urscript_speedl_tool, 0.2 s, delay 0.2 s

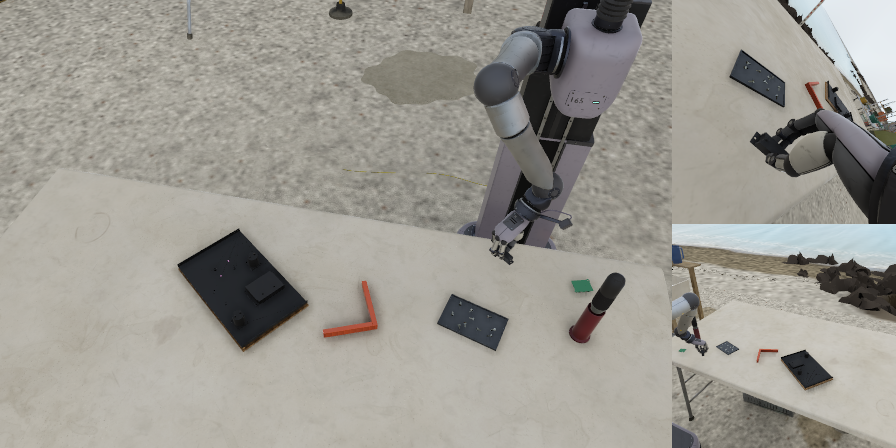R 410 1054 813, 0 100 0, -86 0 -51, 12, tips 12 25 104, 21 49 106, 6 50 105, -9 36 47. Base. Camera 1125, -1 76 65, 100 1 0

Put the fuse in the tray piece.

speedl(in_tool([0.000, 0.000, 0.000, 0.00, 0.00, 0.00]), a=5)
rq_move(255)
set_thumb([0.000, 0.000, 0.000])
set_index([0.000, 0.000, 0.000])
set_middle([0.000, 0.000, 0.000])
set_ring([0.000, 0.000, 0.000])
set_base([0.000, 0.000, 0.00])
